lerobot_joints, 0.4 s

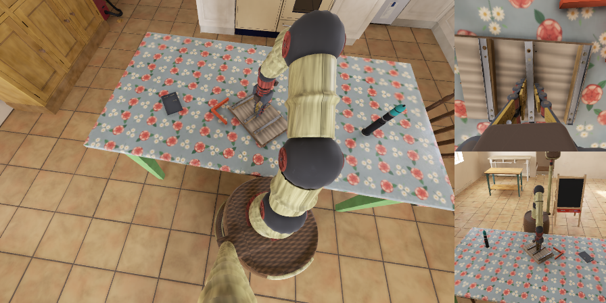R joints 19 19 35 89 0 36 -132, 559 -186 800, 1 0 -100, 92 38 1, 16. Torso joints 155. Base. Camera 34 171 1623, 38 -13 -91, -31 -95 0
{"j1.pos": 19.5, "j2.pos": 19.5, "j3.pos": 35.4, "j4.pos": 89.3, "j5.pos": 0.4, "j6.pos": 35.7, "j7.pos": -132.3, "grip.pos": 12, "t1.pos": 154.5, "forward.pos": 0.0, "left.pos": 0.0, "turn_left.pos": 0.0}

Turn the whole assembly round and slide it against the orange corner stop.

{"j1.pos": 19.6, "j2.pos": 19.3, "j3.pos": 35.4, "j4.pos": 89.4, "j5.pos": 0.8, "j6.pos": 35.5, "j7.pos": -133.5, "grip.pos": 1, "t1.pos": 154.5, "forward.pos": -0.1, "left.pos": -0.1, "turn_left.pos": 0.0}
